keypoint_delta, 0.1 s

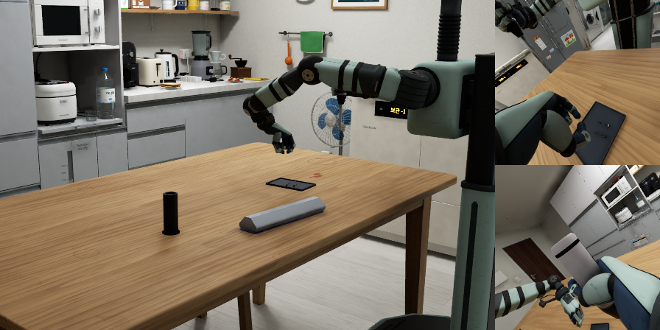R 315 237 2251, -64 0 -76, -76 1 64, 0, tips 13 39 101, 18 43 103, 4 36 101, -10 39 99. L 135 455 2125, 15 95 -27, -83 -3 -56, 2, tips 14 -29 90, 15 -50 91, 6 -37 62, -9 -34 55. Base. Camera 1326, 0 23 97, 100 -1 0

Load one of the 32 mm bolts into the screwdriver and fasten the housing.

R511498515500504499500504499t507523487i498475484m500497498r500498499 L514515504490500501486499491t500500500i500501500m500500500r500500500 B500500500
